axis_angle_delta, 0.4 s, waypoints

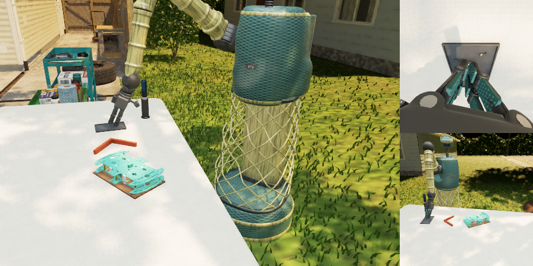R 678 -507 31, 25 -34 -91, 80 59 0, 7. Base. Camera 1633 641 599, -77 -50 -40, -56 83 3

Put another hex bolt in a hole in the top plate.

position: 0.0 0.0 0.0; gripper: 1.2
base: 0.0 0.0 0.0
